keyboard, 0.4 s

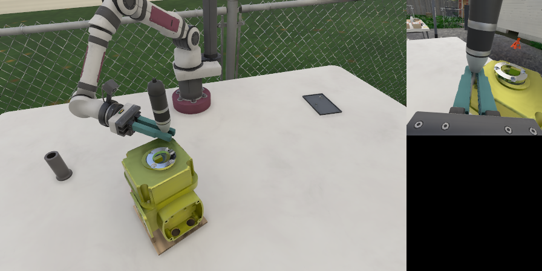R -97 354 418, 93 17 -34, -35 2 -94, 10. Camera 561, -2 65 76, 100 4 0

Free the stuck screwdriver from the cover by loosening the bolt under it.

> d1 q2 x10
